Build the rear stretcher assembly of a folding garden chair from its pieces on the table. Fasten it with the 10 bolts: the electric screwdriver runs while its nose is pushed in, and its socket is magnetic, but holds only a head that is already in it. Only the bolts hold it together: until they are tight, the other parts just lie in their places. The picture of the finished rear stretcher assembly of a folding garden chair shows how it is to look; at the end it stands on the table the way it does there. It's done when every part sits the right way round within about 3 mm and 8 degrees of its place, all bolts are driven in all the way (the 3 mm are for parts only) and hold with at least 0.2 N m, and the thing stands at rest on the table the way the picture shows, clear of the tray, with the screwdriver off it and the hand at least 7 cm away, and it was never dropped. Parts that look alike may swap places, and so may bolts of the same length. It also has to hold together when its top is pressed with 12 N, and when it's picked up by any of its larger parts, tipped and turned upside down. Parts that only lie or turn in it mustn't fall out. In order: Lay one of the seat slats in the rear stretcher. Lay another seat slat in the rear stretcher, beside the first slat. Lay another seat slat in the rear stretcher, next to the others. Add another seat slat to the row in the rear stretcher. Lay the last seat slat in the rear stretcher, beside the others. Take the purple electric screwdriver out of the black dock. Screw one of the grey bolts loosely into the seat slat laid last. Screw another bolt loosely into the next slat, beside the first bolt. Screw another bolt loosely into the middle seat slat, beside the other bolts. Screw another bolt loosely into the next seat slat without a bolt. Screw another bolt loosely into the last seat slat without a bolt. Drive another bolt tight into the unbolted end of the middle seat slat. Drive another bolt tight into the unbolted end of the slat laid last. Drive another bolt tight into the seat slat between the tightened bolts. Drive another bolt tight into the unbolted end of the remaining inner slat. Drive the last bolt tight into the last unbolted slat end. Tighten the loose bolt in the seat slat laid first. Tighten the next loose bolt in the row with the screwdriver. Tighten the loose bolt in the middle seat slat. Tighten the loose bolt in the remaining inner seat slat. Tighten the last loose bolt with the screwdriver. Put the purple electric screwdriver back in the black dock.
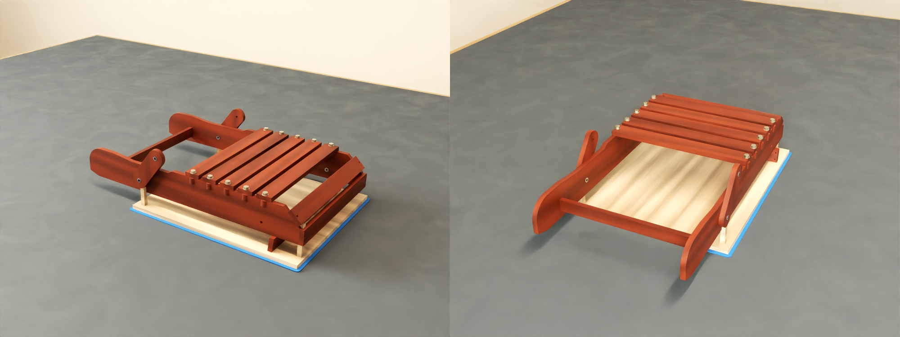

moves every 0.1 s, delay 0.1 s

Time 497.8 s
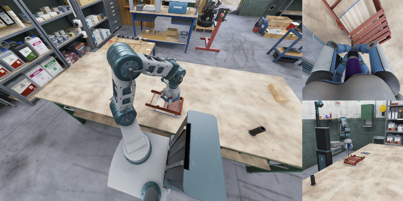C553 R532650356500600503598500483021t500480656i520500656m500520656r480500655e477549323 E425554

R500502500t501523487i460498470m505463474r537498473
R500502500t501523487i459498469m505463474r537498473
R500502500t501523487i459498469m505463474r537498473
Rt501523487i460498470m505463474r537498473
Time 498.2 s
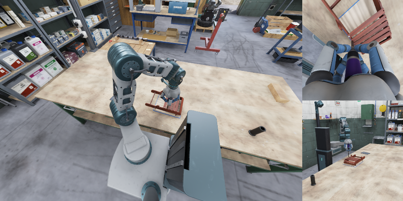C553 R532651356500600503598500483021t500480656i520500656m500520656r480500655e477550324 E425554

Rt501523487i460498470m505463474r537498473
Rt501523487i460498470m505463474r537498473
Rt501522487i459498469m505463474r537498473
Rt501522487i459498469m505463474r537498473
Rt501523487i460498470m505463474r537498473
Rt501523487i460498470m505463474r537498473
Rt501522487i460498470m505463474r537498473
R499500500t501522487i459498469m505463474r537498473
R498500501t501522487i459498469m505463474r537498473
Rt501522487i460498470m505463474r537498473
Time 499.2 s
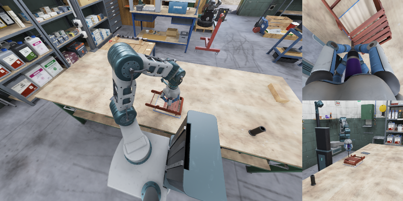C553 R532651356500600503598500483021t500480656i520500656m500520656r480500655e477550324 E425554

R500500501t501522487i460498470m505463474r537498473
R500500501t501522487i460498470m505463474r537499473
R499500500t501522487i459498469m505463474r537499473
Rt501522487i459498469m505463474r537499473
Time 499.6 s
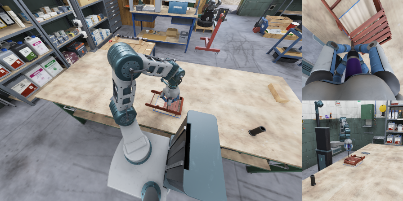C553 R531651357500600503598500483021t500480656i520500656m500520656r480500655e477550324 E425554

R499500499t501522487i460498470m505463474r537499473
R500500499t501522487i460498470m505463474r537499473
R501500499t501522487i460498470m505463474r537499473
R502500500t501522487i459498469m505463474r537499473
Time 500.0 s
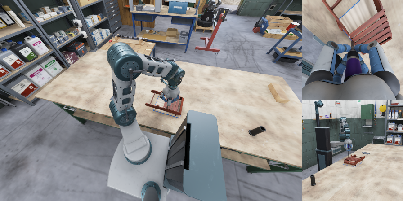C553 R531651356500600503598500483021t500480656i520500656m500520656r480500655e477550324 E425554

Rt501522487i459498469m505463474r537499473
R500500502t501522487i460498470m505463474r537499473
Rt501522487i460498470m505463474r537499473
Rt501522487i460498469m505463474r537499473
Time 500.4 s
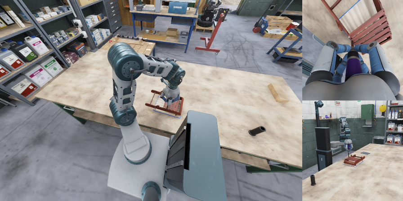C553 R532651357500600503598500483021t500481656i520500656m500520656r480500655e477550324 E425554

R499500499t501522487i459498469m505463474r537499473
Rt501522487i459498469m505463474r537499473
Rt501522487i460498470m505463474r537499473
Rt501522487i460498470m505463474r537499473
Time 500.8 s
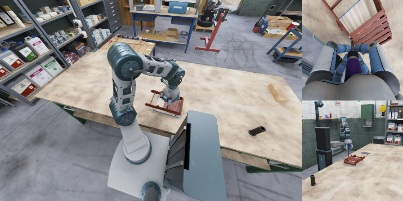C553 R531651357500600503598500483021t500480656i520500656m500520656r480500655e477550324 E425554

Rt501522487i460498470m505463474r537499473
Rt501522487i459498469m505463474r537499473
Rt501522487i459498469m505463474r537499473
Rt501522487i460498470m505463474r537499473
R500501500t501522487i460498470m505463474r537499473
R500502500t501522487i460498470m505463474r537499473
R500504500t501522487i460498469m505463474r537499473
R500505500t501522487i460498469m505463474r537499473
R500505500t501522487i460498470m505463474r537499473
Rt501522487i460498470m505463474r537499473
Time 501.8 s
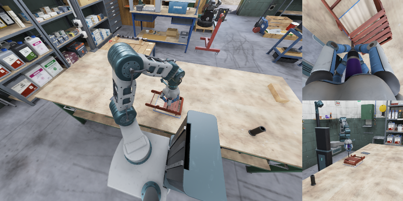C553 R531652357500600503598500483021t500481656i520500656m500520656r480500655e477550324 E425554

Rt501522487i460498470m505463474r537499473
R499504500t501522488i460498470m505463474r537499473
Rt501522488i460498470m505463474r537499473
R500504500t501522487i460498470m505463474r537499473
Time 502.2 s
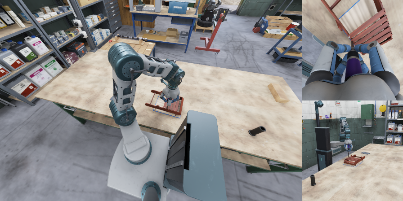C553 R531652357500600503598500483021t500481656i520500656m500520656r480500655e477550324 E425554

Rt501522487i460498470m505463474r537499473
Rt501522487i460498470m505463474r537499473
Rt501522488i460499470m505463474r537499473
Rt501522488i460499470m505463474r537499473
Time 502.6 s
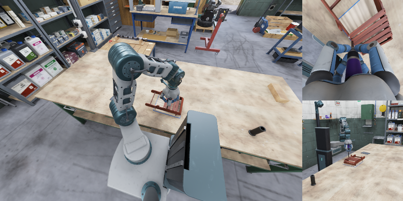C553 R531652357500600503598500483021t500481656i520500656m500520656r480500655e478550324 E425554

Rt501522488i460499470m505463474r537499473
Rt501522488i460499470m505463474r537499473
Rt501522488i460499470m505463474r537499473
Rt501522487i460499469m505463474r537499473
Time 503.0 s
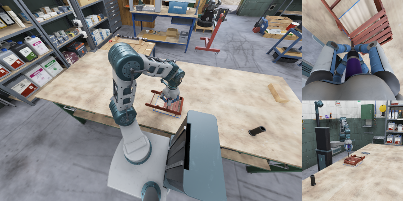C553 R531652357500600503598500483021t500481656i520500656m500520656r480500655e478550324 E425554

Rt501522487i460499469m505463474r537499473
Rt501522487i460499470m505463474r537499473
Rt501522488i460499470m505463474r537499473
Rt501522488i460499470m505463474r537499473
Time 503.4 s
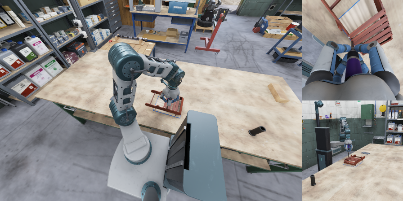C553 R531652357500600503598500483021t500481656i520500656m500520656r480500655e478550324 E425554

Rt501522488i460499470m505463474r537499473
Rt501522487i460499469m505463473
Rt501522487i460499469m505463474r537499473
Rt501522488i460499470m505463474r537499473
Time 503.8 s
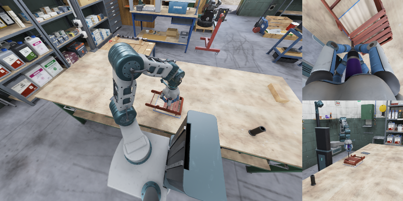C553 R531652357500600503598500483021t500481656i520500656m500520656r480500655e478550324 E425554

Rt501522488i460499470m505463474r537499473
Rt501522488i460499470m505463474r537499473
Rt501522487i460499469m505463473
R500501500t501522487i460499469m505463474r537499473
